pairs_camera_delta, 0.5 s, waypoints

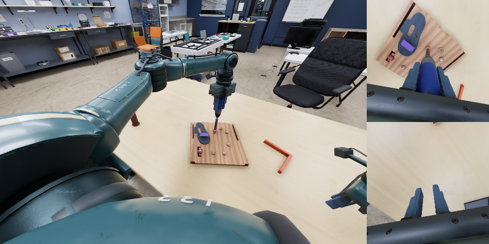R 448 234 360, 0 73 68, 90 -29 31, 21. L 176 -73 601, 3 79 61, 91 -28 32, 32. Base. Head 35 43. Camera 546, 0 -73 -68

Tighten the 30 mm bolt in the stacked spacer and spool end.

R: position x=+0 y=+0 z=+0 | L: position x=+2 y=+8 z=-10 rotation rx=+4.3 ry=-0.9 rz=+0.9 grip=-32 | base forward=+0 left=+0 turn_left=+0.0 | head pan=-0.1 tilt=+0.0
